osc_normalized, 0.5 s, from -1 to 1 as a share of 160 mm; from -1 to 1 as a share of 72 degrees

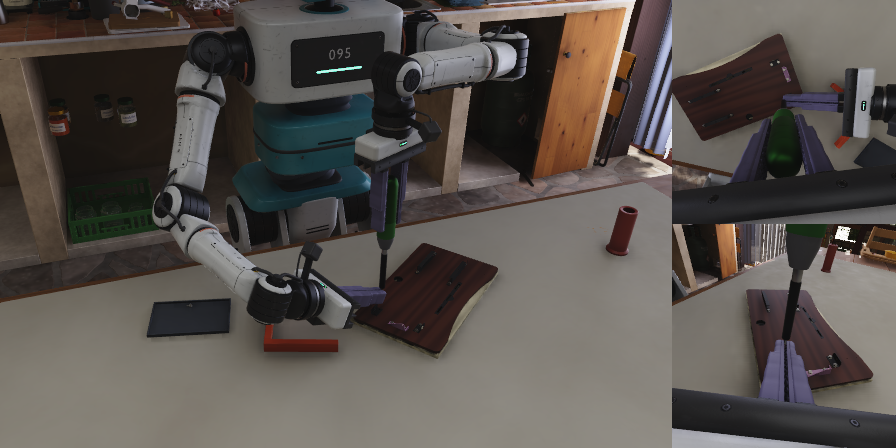R 461 -61 55, -24 88 -40, 97 26 0, 2. L 457 -49 215, 0 0 -100, 34 -94 0, 32. Base. Camera 1269 -531 774, -77 37 -52, 42 91 2

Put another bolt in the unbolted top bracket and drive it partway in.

[0.000, 0.000, 0.000, 0.000, 0.000, 0.000, 1.00, -0.005, 0.003, 0.004, 0.001, 0.002, -0.138, 0.99, 0.000, 0.000, 0.000]
